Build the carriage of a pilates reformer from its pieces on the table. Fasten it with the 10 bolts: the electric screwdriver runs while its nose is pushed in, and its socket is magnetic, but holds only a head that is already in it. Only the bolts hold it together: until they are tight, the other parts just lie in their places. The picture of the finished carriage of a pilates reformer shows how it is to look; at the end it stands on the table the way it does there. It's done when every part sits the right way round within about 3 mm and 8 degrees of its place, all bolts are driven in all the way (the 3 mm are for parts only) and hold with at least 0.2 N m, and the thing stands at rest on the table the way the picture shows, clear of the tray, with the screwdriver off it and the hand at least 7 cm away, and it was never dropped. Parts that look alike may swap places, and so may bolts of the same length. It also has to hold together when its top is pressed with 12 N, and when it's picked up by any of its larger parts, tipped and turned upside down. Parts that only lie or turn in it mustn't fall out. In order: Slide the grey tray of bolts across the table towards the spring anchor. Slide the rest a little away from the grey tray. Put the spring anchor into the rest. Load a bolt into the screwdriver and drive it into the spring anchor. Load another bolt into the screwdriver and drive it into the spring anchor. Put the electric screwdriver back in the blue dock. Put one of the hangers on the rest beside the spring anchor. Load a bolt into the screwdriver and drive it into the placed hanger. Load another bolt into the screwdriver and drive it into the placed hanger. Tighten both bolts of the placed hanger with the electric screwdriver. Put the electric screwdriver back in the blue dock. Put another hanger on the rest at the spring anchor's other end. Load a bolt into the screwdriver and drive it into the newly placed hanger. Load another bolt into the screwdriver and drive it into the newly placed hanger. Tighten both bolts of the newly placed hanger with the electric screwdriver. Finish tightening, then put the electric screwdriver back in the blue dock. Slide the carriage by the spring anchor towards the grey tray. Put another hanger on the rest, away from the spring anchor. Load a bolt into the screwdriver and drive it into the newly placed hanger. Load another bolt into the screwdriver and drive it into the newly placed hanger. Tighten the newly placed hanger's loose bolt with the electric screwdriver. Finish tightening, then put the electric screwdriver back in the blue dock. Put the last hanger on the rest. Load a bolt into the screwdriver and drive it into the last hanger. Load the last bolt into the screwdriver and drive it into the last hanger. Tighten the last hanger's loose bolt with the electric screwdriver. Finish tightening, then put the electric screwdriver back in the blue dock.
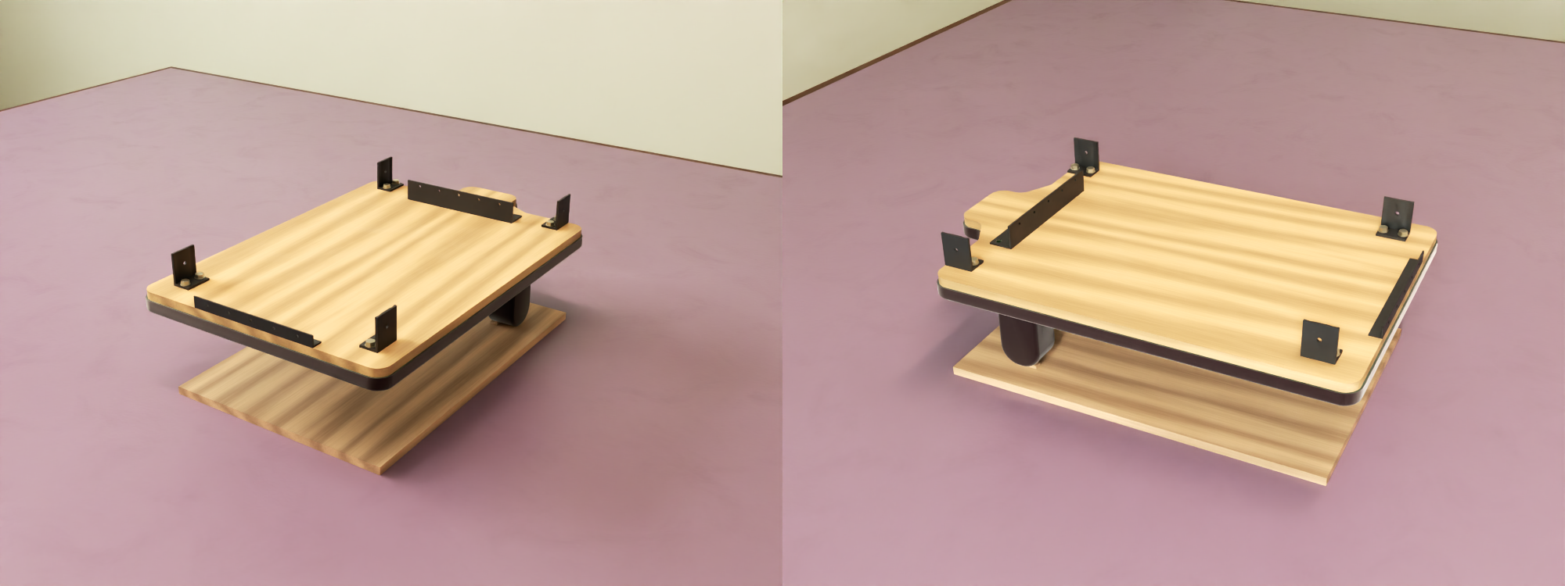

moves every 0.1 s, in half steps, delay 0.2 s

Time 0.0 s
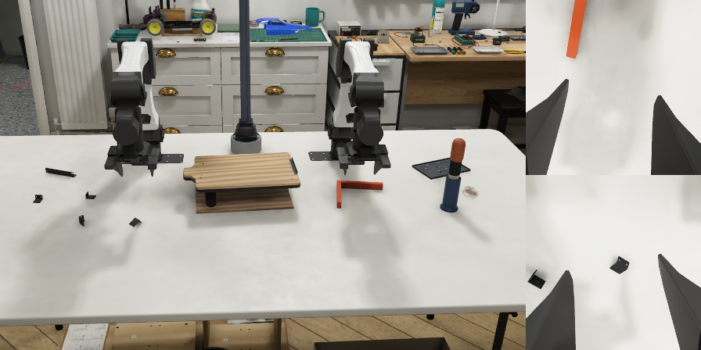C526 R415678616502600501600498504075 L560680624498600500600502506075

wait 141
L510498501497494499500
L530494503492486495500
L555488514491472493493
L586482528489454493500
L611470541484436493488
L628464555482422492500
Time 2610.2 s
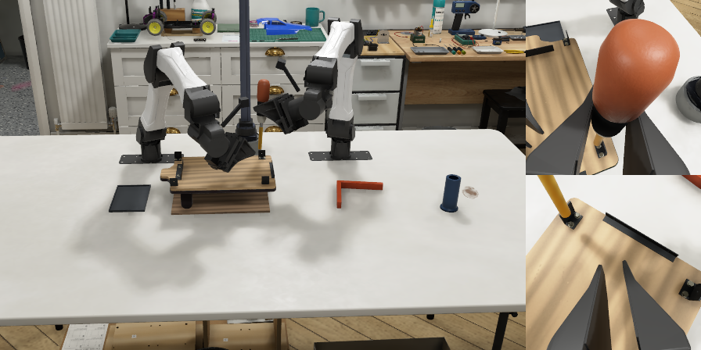C526 R489669640562568539571473435018 L492645662413540528534511593029

R479520543460432449500 L493496488
R480520540459434447500 L494494490509502511500
R480524537459436447500 L493488492507502512500
R483528534459436447500
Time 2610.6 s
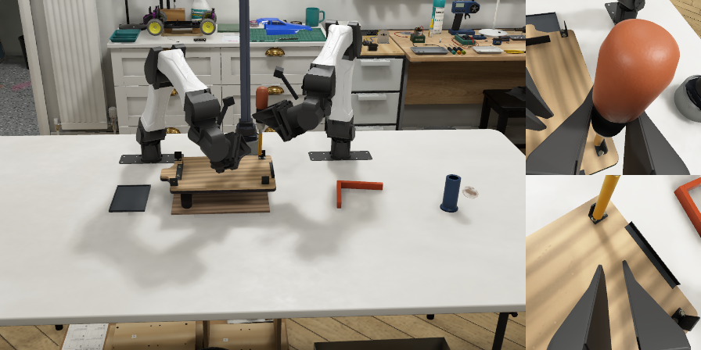C526 R486670644564564544577447465018 L491649660413540530535505594029

R483530531458438446500
R484532528458440446500
R485532525458442446500
R487530522462448448500
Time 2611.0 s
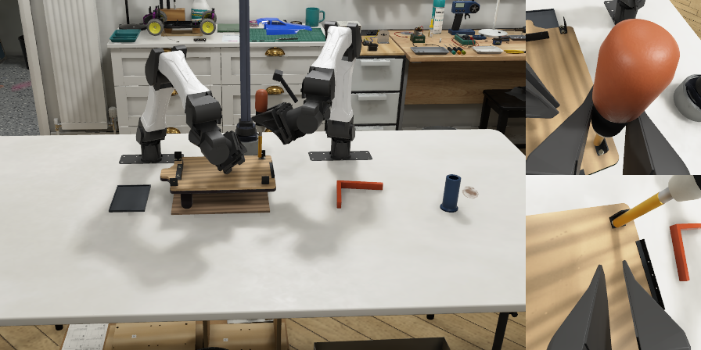C526 R483673646565559548567426499018 L491650660414540531535504594029

R491530520469454456500
R494526517479464464500
R496524516486472473500
hold
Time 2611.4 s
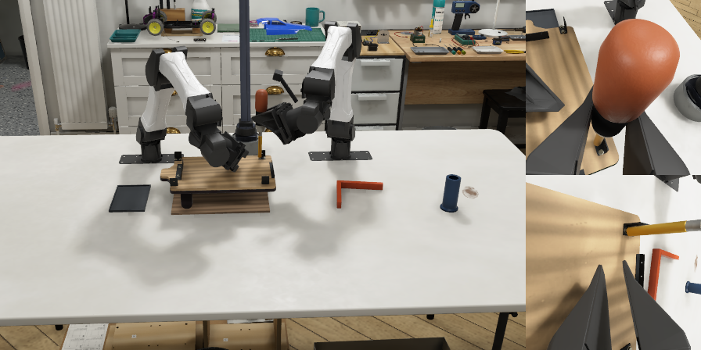C526 R482675647567555550550417525018 L491650660414540531535504594029

hold
hold
hold
hold
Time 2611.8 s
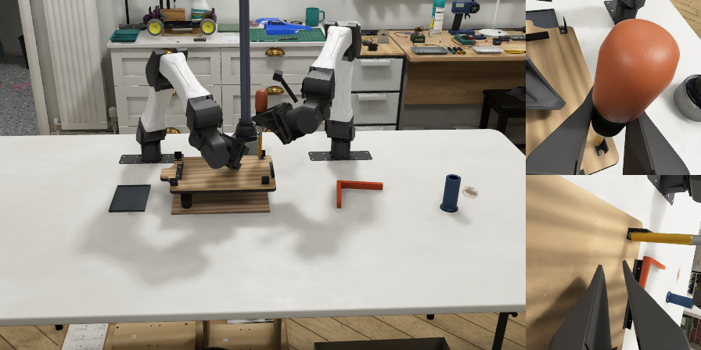C526 R481676647567554551540416536018 L491650660414540531535504594029

hold
hold
hold
hold
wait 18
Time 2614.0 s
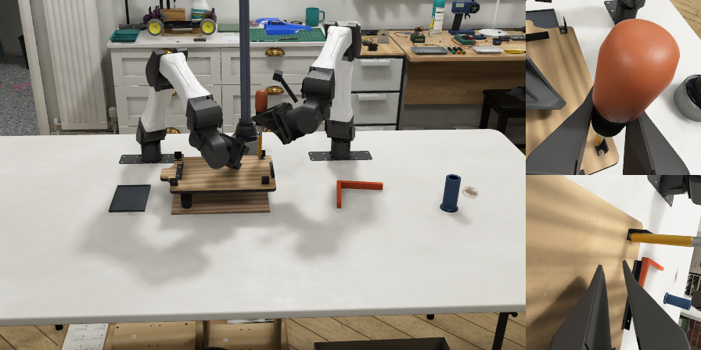C526 R481676648567554551539416537018 L491650660414540531535504594029

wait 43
R503506510509498499500
R509484495498502501500 L496476498504500514500
R516456476487508501500 L496476498505500513500
R528428458484518505500 L495476496507498512500
R541402443483530507500 L495476496510498513500
R549376438489544513500
R551358442498556515500 L495474496512498512500
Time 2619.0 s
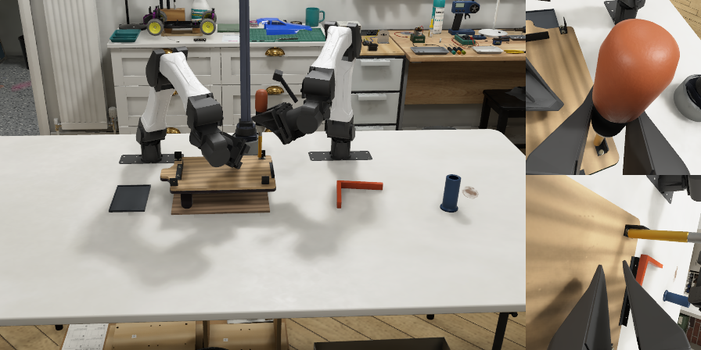C526 R482674646568555549540416537018 L491650659413540530535504594029

R551348449508566518500 L495476496
R549346457518572519500
R541362467531578521500 L497476495
R533388478544580523500
